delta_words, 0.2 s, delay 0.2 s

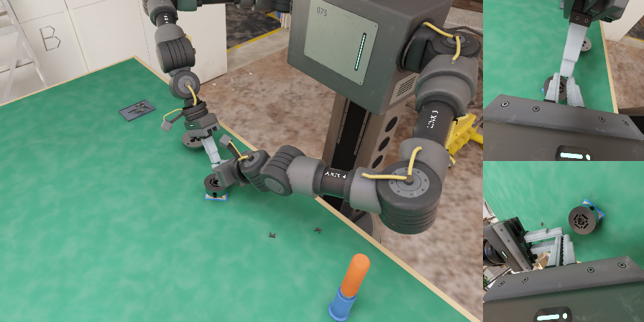R -72 696 710, 36 81 -46, -50 58 64, 3. L -59 709 692, -50 58 64, 79 0 62, 15. Base. Camera 827, 0 71 71, 100 0 0

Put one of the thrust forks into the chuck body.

R right 0 tipaway 0 close 3 L right 1 up 2 near 1 tipaway 0 open 11 B500500500
